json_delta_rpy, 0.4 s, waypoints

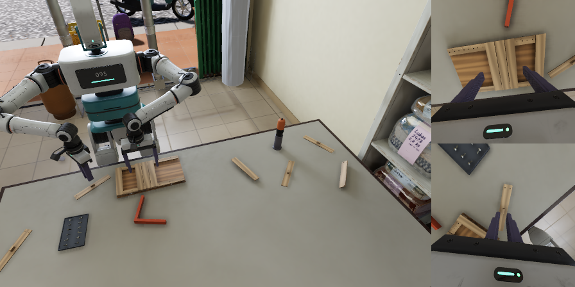R 424 -150 833, -1 0 -100, -83 -55 1, 19. L 439 96 834, 0 0 -100, 0 -100 0, 112. Base. Camera 1397 165 1761, -72 21 -66, 30 96 -2

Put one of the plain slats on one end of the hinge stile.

{"right": {"position": {"x": -0.9, "y": -0.7, "z": -58.2}, "rotation": {"roll": 0.5, "pitch": -0.3, "yaw": -2.2}}, "left": {"position": {"x": -0.2, "y": 0.3, "z": -0.1}, "rotation": {"roll": -0.1, "pitch": 0.1, "yaw": -0.1}}, "base": {"forward": 0.1, "left": 0.0, "turn_left": 0.0}}
